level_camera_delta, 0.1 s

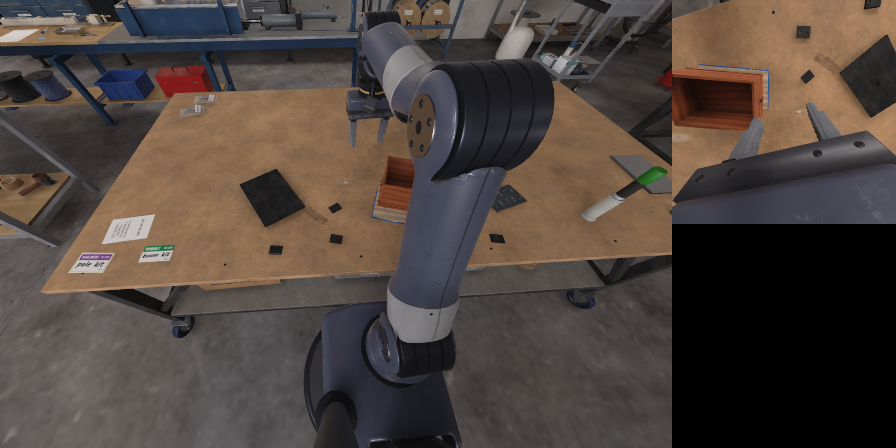R 83 376 532, 0 100 -1, -99 0 -13, 64. Base. Head -4 56. Camera 684, 0 83 56, 100 0 0

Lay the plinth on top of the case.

R463519527501493500462 B500500500
